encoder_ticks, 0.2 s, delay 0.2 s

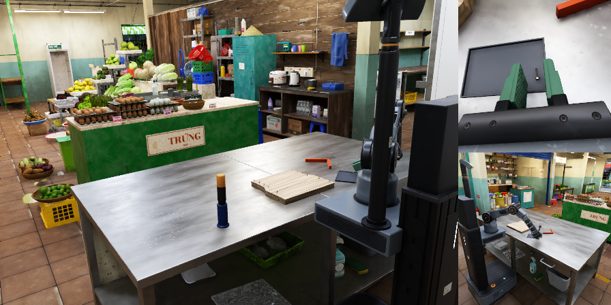R joints 62 62 79 66 73 40, 441 -370 804, 71 53 -47, 60 -80 0, 25. Torso joints 455. Base. Camera -700 1111 1415, 81 -51 -28, -54 -84 -4
2756,2757,2949,2796,2883,2503,25,455,0,0,2048

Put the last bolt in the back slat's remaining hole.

2742,2755,2994,2864,2826,2478,12,455,0,0,2048
